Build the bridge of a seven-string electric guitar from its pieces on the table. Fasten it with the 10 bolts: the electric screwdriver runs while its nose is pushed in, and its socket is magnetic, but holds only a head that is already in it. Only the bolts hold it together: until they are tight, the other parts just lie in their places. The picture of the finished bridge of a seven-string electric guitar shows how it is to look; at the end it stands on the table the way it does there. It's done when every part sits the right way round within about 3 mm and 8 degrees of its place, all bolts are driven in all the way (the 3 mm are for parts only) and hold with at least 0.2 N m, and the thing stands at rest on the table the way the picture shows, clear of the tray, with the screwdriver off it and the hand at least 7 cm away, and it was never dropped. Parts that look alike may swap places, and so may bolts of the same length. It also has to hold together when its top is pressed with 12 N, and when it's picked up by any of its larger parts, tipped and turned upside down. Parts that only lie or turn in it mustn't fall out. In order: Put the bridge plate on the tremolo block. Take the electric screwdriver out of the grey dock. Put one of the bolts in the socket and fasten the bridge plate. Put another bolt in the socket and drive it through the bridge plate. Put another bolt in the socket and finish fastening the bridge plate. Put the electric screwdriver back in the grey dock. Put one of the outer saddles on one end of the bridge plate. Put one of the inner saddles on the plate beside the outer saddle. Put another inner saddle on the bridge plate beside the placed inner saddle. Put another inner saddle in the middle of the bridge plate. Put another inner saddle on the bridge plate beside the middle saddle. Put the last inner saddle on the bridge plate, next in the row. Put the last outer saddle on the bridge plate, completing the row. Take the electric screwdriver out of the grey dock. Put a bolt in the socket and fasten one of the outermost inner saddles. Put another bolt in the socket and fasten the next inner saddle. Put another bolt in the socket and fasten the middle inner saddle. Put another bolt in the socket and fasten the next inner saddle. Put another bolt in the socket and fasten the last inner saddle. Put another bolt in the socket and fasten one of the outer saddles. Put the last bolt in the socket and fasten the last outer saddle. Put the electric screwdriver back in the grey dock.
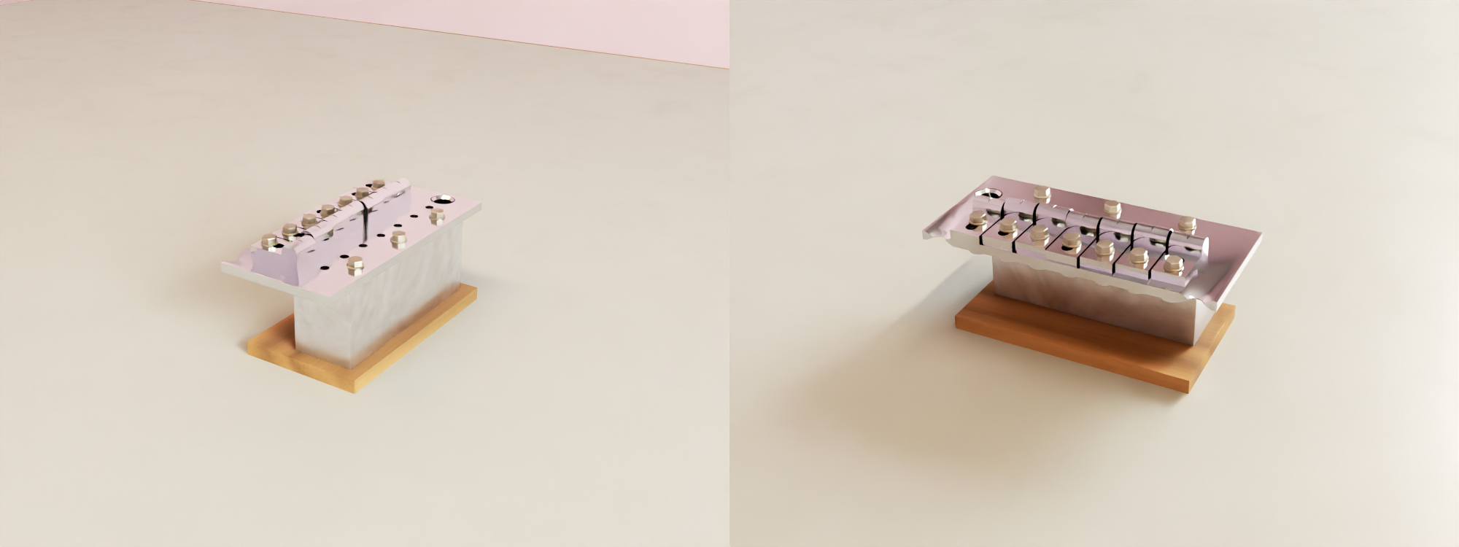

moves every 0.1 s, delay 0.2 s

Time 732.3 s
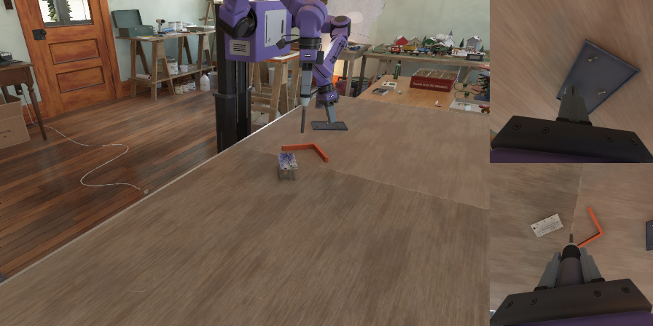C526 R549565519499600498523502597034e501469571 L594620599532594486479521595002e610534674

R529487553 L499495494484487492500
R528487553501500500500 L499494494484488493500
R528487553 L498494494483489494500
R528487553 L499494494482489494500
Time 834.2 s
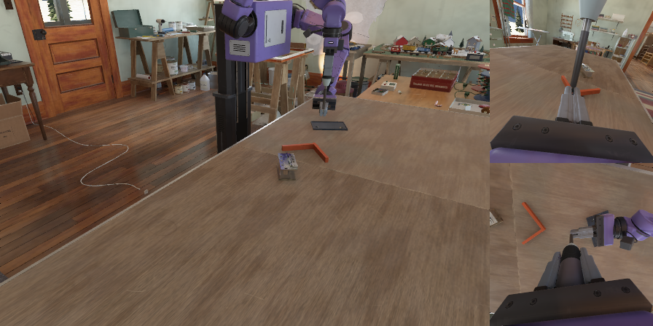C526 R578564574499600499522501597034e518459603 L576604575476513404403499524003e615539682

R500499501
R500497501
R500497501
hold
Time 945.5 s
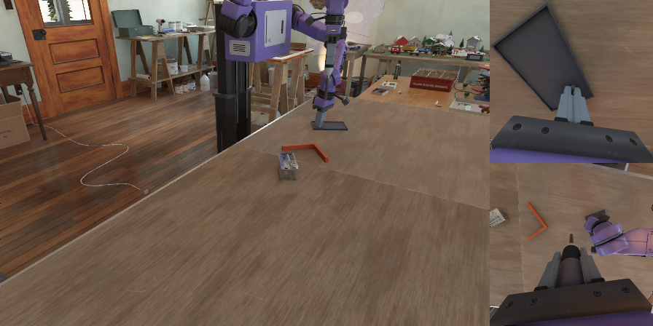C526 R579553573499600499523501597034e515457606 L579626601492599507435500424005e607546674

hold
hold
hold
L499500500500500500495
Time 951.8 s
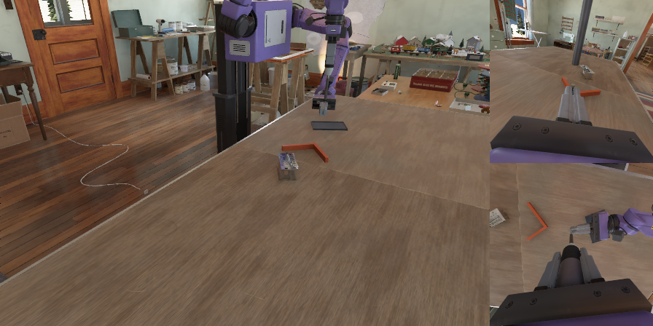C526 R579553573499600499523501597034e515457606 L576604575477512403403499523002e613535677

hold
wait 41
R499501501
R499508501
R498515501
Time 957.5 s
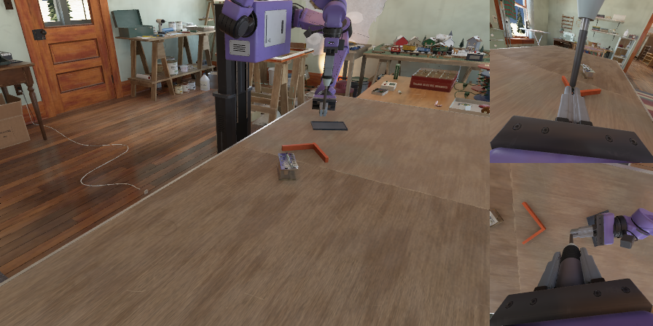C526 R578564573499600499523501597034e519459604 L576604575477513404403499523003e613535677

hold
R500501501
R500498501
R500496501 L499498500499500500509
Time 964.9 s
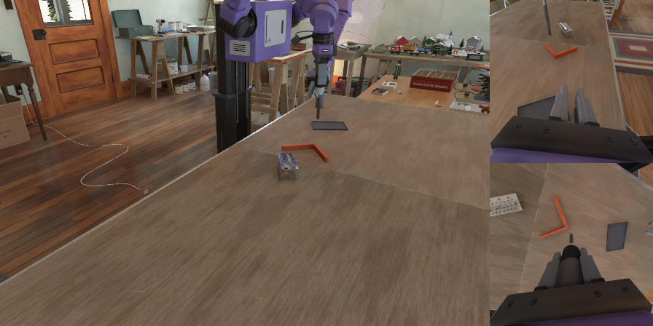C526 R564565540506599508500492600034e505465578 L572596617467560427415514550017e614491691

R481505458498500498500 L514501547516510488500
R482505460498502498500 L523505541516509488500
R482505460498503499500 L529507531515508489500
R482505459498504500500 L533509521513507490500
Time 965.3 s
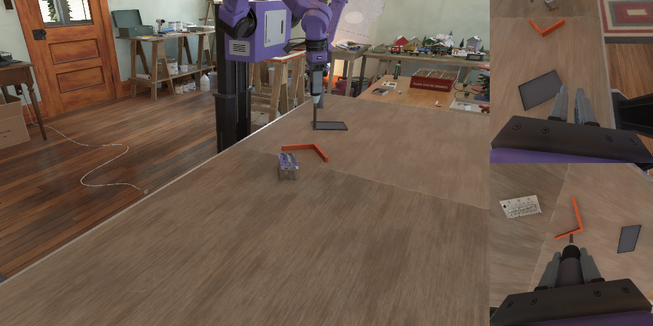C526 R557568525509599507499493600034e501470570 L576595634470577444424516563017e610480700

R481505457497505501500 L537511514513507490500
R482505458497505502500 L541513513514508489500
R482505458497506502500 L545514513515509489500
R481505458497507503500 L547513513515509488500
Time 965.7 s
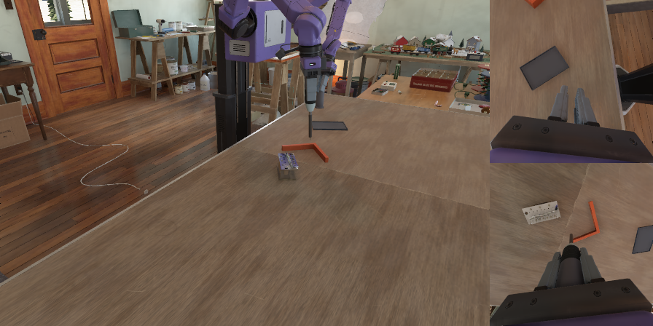C526 R551570511509599504504495600034e500475565 L587598640475587458431514571017e616484710

R481505459497508504500 L548513512516509488500
R482506461498509505500 L548513510516509488500
R485505466498508505500 L546513509516508488500
R487505472498507504500 L544512510514508488500
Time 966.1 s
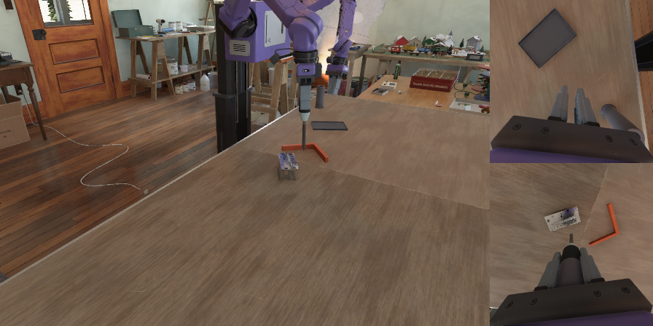C526 R544572496505600501513499599034e501482560 L604603644485596478441509580017e620490713

R491505480498506504500 L538510510512507489500e498504482
R493507488 L530507509510506492500
R496506495 L521505506507504494500
R499504499
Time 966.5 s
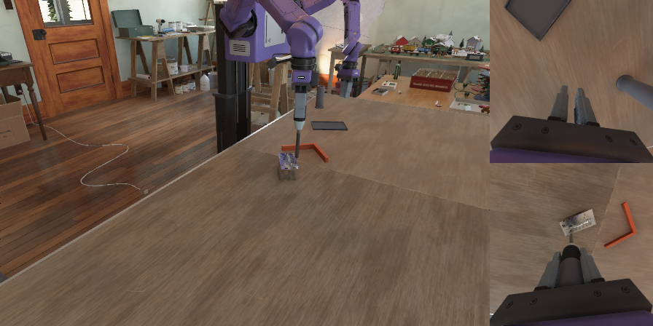C526 R539575486499600499522501598034e505490556 L620607648498600497451501587017e619492705

L504501501
hold
hold
hold
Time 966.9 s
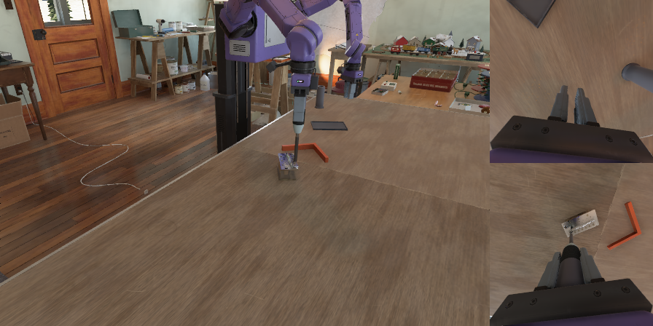C526 R539577485499600499522502597034e505491555 L623608648500600501453500588017e619492704

R500498501
hold
L500500501
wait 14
R499500501
R499501501
R499502501
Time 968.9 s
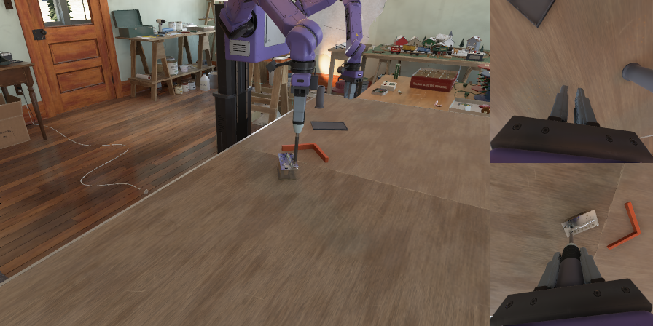C526 R539577485499600499522502597034e505491555 L623608648501600501453500588017e619492704

R500502501
hold
R500501501
hold
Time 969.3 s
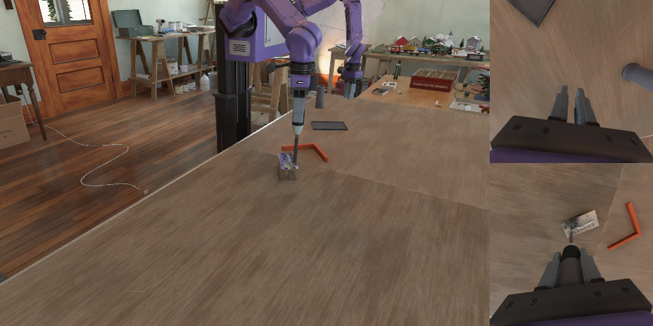C526 R539578485499600499522502597034e505492555 L623608648501600501453500588017e619492704

R500498501
hold
hold
hold
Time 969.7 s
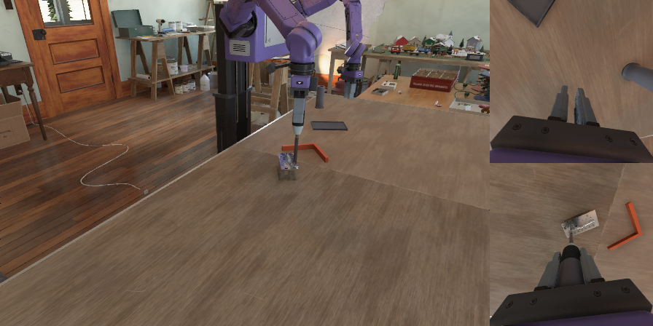C526 R539578486499600498522502597034e505491555 L623608648501600501453500588017e619492704

hold
hold
hold
R500499500
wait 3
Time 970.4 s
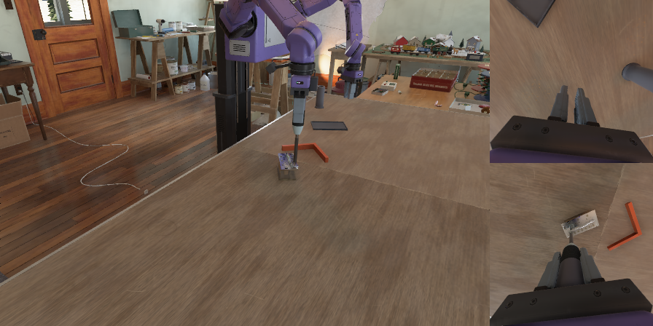C526 R539578485499600499522502597034e505492555 L623608648501600501453500588017e619492704

R500497501
R499496501
hold
R500497500
R500499499
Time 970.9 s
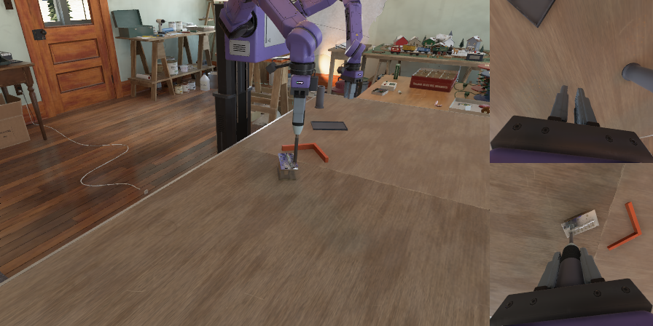C526 R539578486499600499522502597034e505491555 L623608648501600501453500588017e619492704

R500500499
hold
hold
R501499501
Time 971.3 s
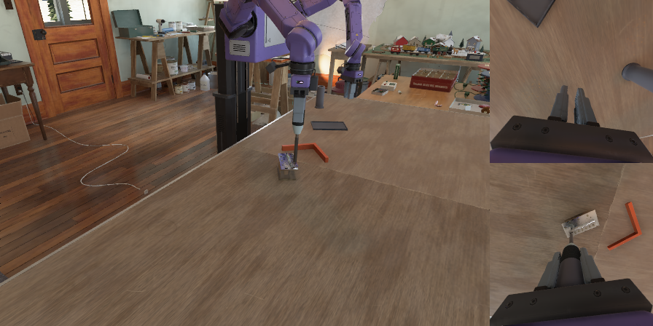C526 R539578485499600499522502597034e505492555 L623608648501600501453500588017e619492704

R501498502
R501498502
R500498502
R499498501
R498498500
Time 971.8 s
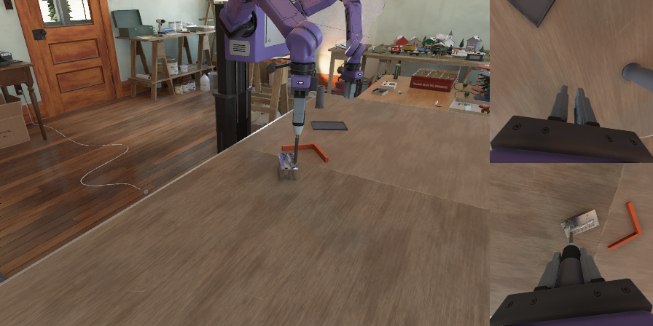C526 R539578485499600498522502597034e505491555 L623608648501600501453500588017e619492704

hold
hold
R500499500
R501499500
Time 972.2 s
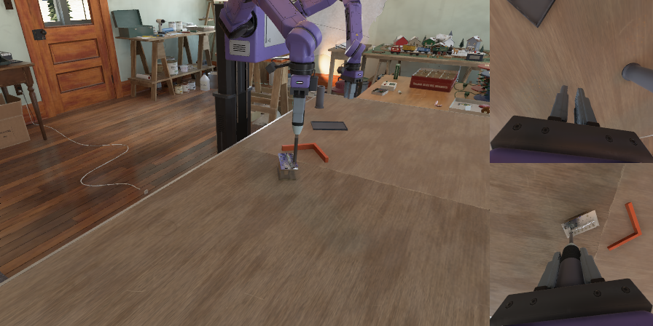C526 R539578485499600499522502597034e505491555 L623608648501600501453500588017e619492704

hold
R501499501
hold
R499498501
hold
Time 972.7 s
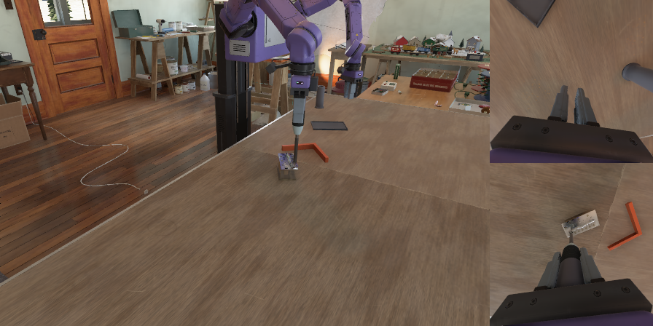C526 R539578485499600499522502597034e505492555 L623608648501600501453500588017e619492704

R499499500
R500500501
hold
R500500501
hold
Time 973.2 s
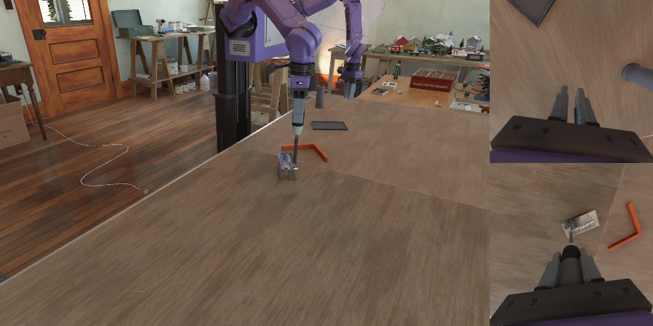C526 R539578485499600499522502597034e505492555 L623608648501600501453500588017e619492704

R500501500
R500502500
hold
R500499500
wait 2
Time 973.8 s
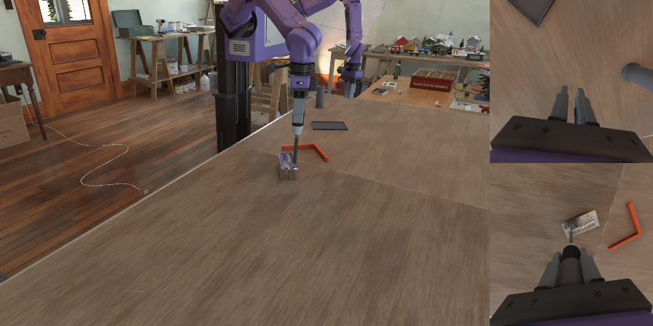C526 R539578485499600498522502597034e506492555 L623608649501600501453500588017e619492704

hold
hold
hold
hold
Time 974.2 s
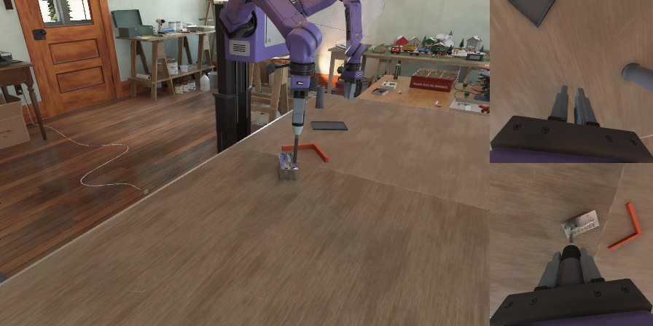C526 R539578485499600498522502597034e505492555 L623608648501600501453500588017e619492704

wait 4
R500499501
hold
R500500501
hold
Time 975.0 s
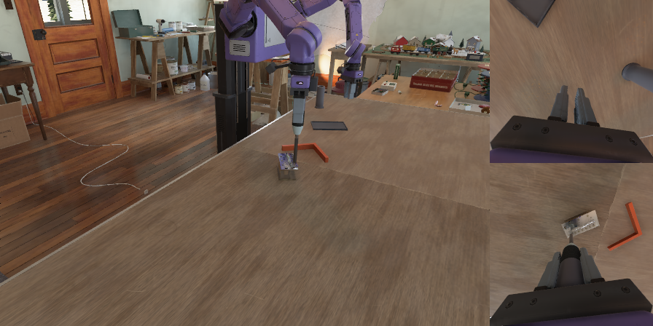C526 R539578485499600498522502597034e505492555 L623608648501600501453500588017e619492704

R500501501
R500502501
R500499500
hold
R500499500
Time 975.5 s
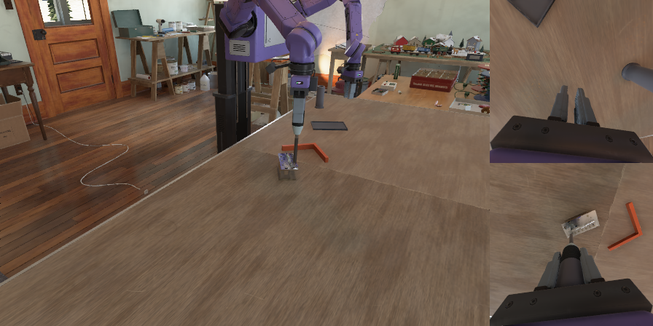C526 R539578486499600498522502597034e505491555 L623608649501600501453500588017e619492704

hold
hold
hold
hold
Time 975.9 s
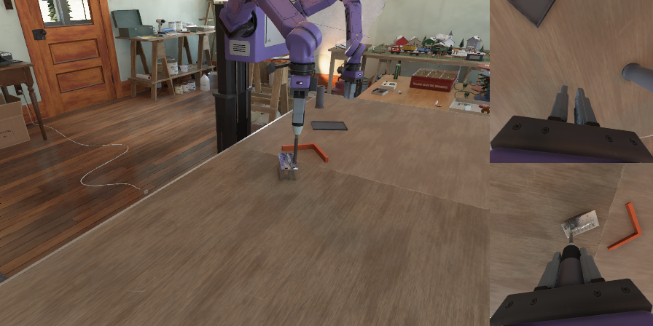C526 R539578486499600498522502597034e505492555 L623608648501600501453500588017e619492704

hold
hold
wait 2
R499497501
hold
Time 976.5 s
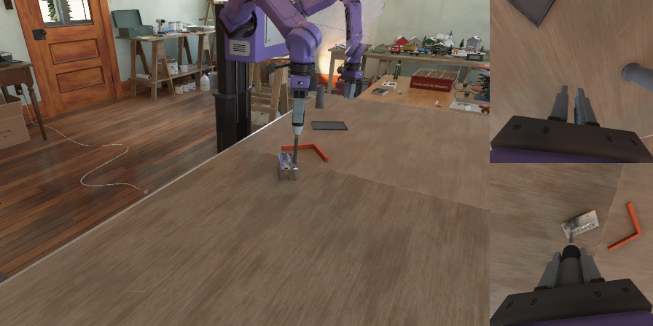C526 R539578486499600498522502597034e505492555 L623608648501600501453500588017e619492704

hold
R500497501
hold
hold
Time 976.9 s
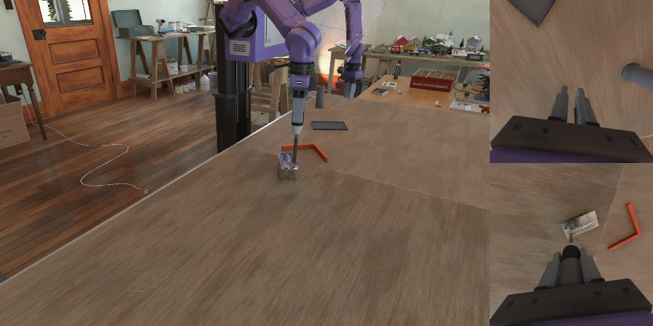C526 R539578486499600499522502597034e505491555 L623608648501600501453500588017e619492704

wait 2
R500498500
hold
R501499500
R500500500
R500500500
R500500500
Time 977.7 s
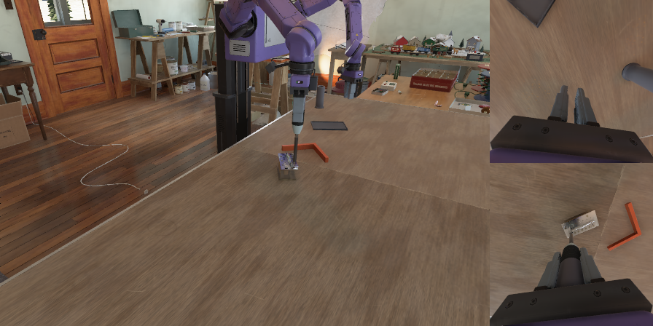C526 R539578485499600499522502597034e505491555 L623608648501600501453500588017e619492704

R501499500
R501499501
R501499502
R500499502
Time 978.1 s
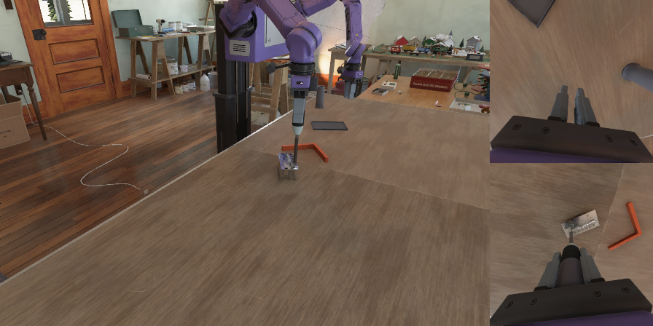C526 R539578485499600499522502597034e505492555 L623608648501600501453500588017e619492704

R499498502
R499498501
R499498500
hold
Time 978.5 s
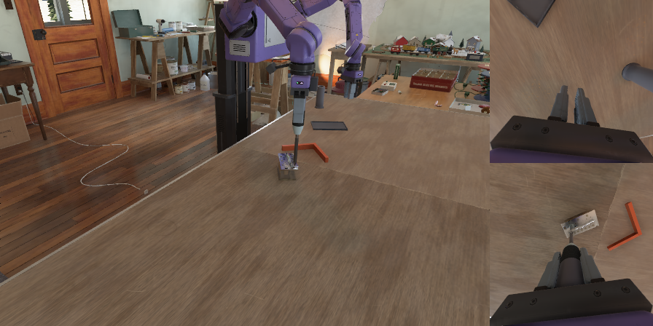C526 R539578486499600498522502597034e505491555 L623608648501600501453500588017e619492704

R500499499
R501499500
hold
R500499502
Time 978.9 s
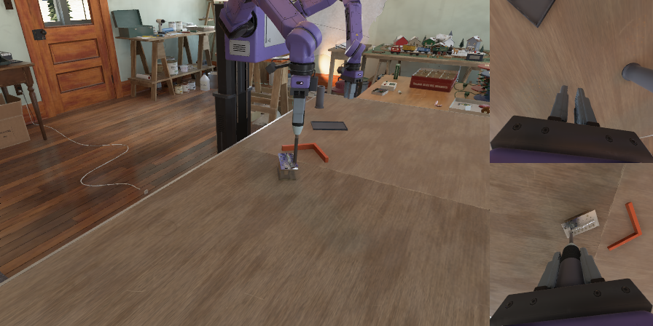C526 R539578485499600499522502597034e505492555 L623608648501600501453500588017e619492704

hold
R499499501
hold
hold
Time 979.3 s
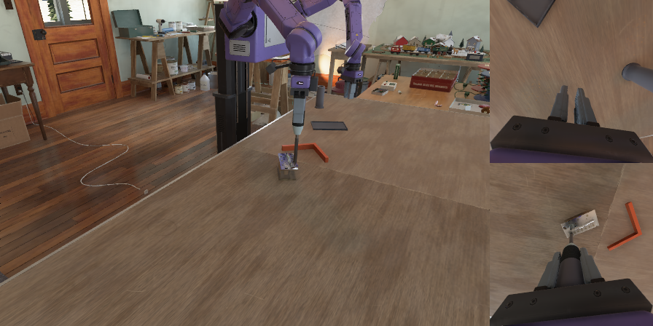C526 R539578486499600498522502597034e505491555 L623608648501600501453500588017e619492704

R500499500
hold
hold
R500499501
R500500501
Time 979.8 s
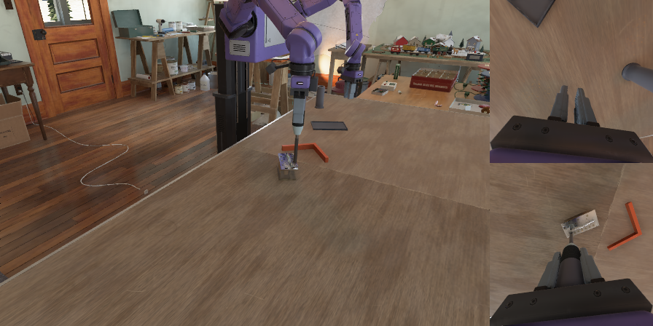C526 R539578485499600499522502597034e505492555 L623608648501600501453500588017e619492704

hold
R500500501
R500500500
R499501500
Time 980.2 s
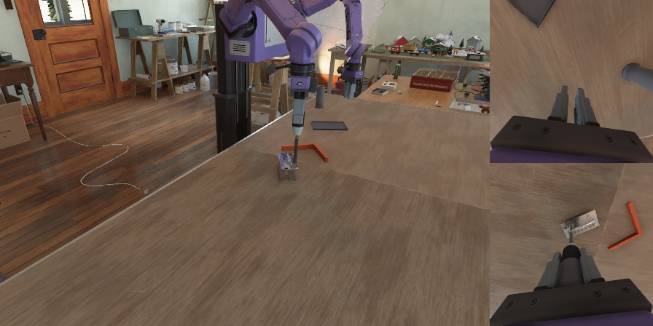C526 R539579486499600498522502597034e506492555 L623608648501600501453500588017e619492704

R499501500
R500501501
R500500501
R500498501
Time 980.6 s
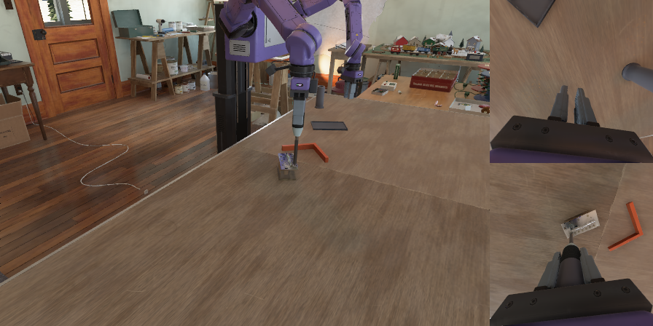C526 R539580485499600499522502597034e506492555 L623608648501600501453500588017e619492704

hold
hold
hold
hold
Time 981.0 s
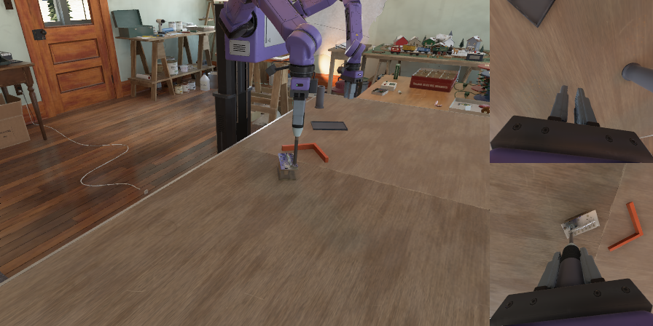C526 R539580485499600499522502597034e506492555 L623608648501600501453500588017e619492704

hold
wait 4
R500500501
R500504501
R500508501
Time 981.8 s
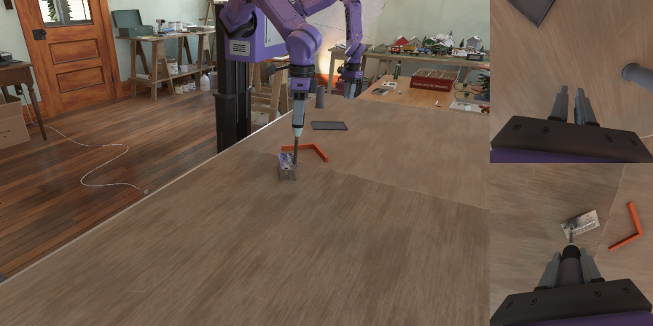C526 R539580485499600498522502597034e506492555 L623608648501600501453500588017e619492704

R500511500
R500509500501501500500
R500506500
R499506499
